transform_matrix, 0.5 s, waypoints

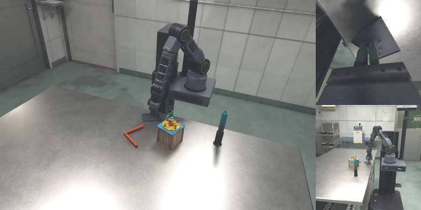R -139 -292 22, -12 -1 -99, 4 -100 0, 8. Base. Camera 270 -1441 872, -27 80 -54, 94 35 5
matrix: 0.991 0.043 -0.124 -0.139 0.043 -0.999 -0.006 -0.292 -0.124 0.000 -0.992 0.022; gripper: 0.008
base: 0.000 0.000 0.000

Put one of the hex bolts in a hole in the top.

matrix: 0.988 0.138 -0.073 -0.138 0.142 -0.989 0.046 -0.293 -0.066 -0.056 -0.996 0.063; gripper: 0.033
